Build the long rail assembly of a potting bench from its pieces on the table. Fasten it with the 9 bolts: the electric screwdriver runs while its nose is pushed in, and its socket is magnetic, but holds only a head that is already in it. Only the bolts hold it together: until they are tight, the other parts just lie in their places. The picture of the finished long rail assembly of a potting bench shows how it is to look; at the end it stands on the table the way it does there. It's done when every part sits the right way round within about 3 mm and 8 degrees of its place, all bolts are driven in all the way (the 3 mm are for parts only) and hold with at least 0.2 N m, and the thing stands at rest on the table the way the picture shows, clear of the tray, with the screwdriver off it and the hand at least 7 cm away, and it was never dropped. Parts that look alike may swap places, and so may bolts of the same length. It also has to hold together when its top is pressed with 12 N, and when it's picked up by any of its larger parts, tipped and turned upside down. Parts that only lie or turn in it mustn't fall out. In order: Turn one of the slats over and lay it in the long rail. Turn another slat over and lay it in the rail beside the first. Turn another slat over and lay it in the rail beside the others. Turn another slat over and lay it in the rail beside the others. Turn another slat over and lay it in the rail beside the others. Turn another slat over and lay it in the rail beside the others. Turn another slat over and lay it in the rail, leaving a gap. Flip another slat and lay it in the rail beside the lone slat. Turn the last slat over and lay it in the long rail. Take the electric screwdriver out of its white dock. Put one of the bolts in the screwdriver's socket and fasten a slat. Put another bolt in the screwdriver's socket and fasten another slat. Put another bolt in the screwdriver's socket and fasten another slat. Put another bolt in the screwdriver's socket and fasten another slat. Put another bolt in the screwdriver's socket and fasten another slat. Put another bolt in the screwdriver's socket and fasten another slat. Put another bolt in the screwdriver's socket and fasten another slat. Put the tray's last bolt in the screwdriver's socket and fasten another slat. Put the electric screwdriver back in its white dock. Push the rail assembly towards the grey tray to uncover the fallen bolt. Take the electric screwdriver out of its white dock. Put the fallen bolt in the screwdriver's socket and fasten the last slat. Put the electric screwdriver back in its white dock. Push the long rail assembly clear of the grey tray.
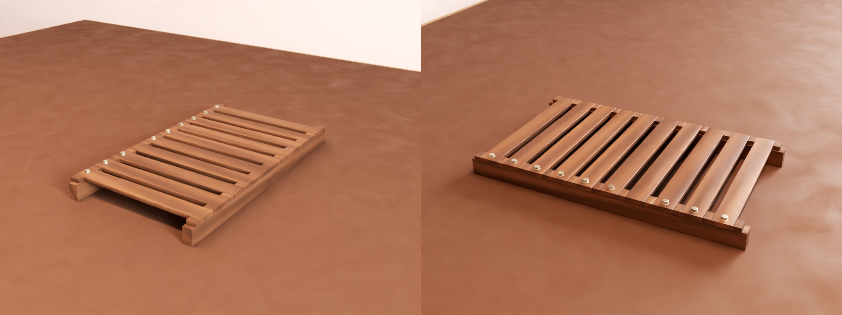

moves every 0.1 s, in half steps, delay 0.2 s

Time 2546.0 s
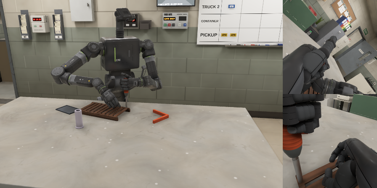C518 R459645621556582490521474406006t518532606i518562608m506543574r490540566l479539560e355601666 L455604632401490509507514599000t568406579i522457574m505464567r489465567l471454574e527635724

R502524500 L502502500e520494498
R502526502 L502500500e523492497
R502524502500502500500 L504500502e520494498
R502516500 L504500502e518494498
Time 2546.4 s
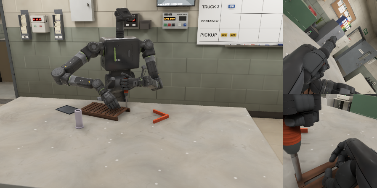C518 R459648621556582490521474406006t518532606i518562608m506543574r490540566l479539560e355602667 L455604632401491509507514599000t568406579i522457574m505464567r489465567l471454574e529634724

R502508500 Le521492496
L504500502e521490496
L504498502e519492496
R500504502 L502494502i501500496
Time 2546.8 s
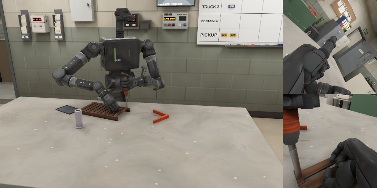C518 R459651621556582490521474406005t519532606i518562608m506543574r490540566l479539560e356604668 L455604632401491509507514599000t568406579i522457574m505464567r489465567l471454574e532633723

Rt498499500 L502490502
Rt497499501 L504484502
R500498502t497498501 L504478500i500500495r500499496
R500492502 L502478500
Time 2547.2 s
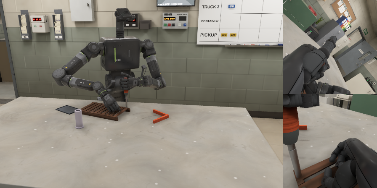C518 R459651620556582490521475405005t519532606i518562608m506543574r490540566l479539560e356604668 L455604632401490509507514599000t568406579i522458574m505464567r489465567l471454574e534632723

R502480502t497498501 L500480502r500499496
R502466502 L500482502
R502464502t500501500 L502488502l500501498
R502478502t501501499
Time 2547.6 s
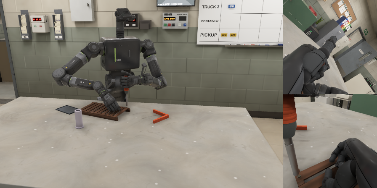C518 R460650620556582490520475405007t516531607i518562608m506543574r490540566l479539560e356603667 L455600632401490508507513599000t568406579i522458574m505464567r489465566l471454574e536631721

hold
Lr500499496
Rt501500500
hold
hold
